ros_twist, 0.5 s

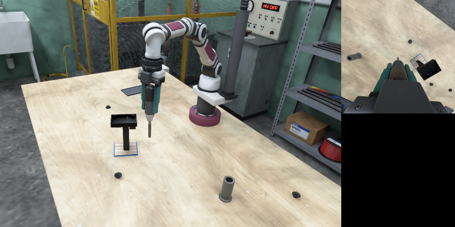R 460 225 292, 6 5 -100, 45 -89 -1, 36. Camera 830 913 728, -48 -72 -50, -85 52 6

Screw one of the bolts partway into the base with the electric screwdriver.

twist: {linear: {x: 0.062, y: -0.209, z: 0.019}, angular: {x: -0.01, y: 0.00, z: -0.51}}
gripper: {position: 0.000}
